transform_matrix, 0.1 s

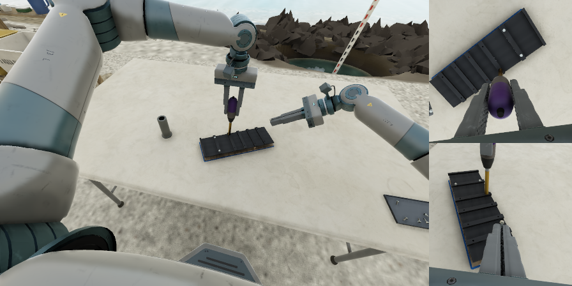R 679 -98 862, -2 82 -57, 100 2 0, 2. L 628 74 926, 1 1 -100, -2 100 1, 33. Base. Head 14 50. Camera 130 18 1331, 62 16 -77, 24 -97 0
right matrix: -0.005 1.000 -0.015 0.679 0.572 0.015 0.820 -0.098 0.820 -0.005 -0.572 0.862; gripper: 0.002
left matrix: -1.000 -0.019 0.014 0.628 -0.019 1.000 0.010 0.074 -0.014 0.010 -1.000 0.926; gripper: 0.033
base: 0.000 0.000 0.000
head: 0.245 0.873

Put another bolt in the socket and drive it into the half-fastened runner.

right matrix: -0.004 1.000 -0.016 0.679 0.572 0.015 0.820 -0.098 0.820 -0.005 -0.572 0.862; gripper: 0.000
left matrix: -1.000 -0.018 0.016 0.628 -0.017 1.000 0.007 0.074 -0.017 0.006 -1.000 0.922; gripper: 0.000
head: 0.242 0.874
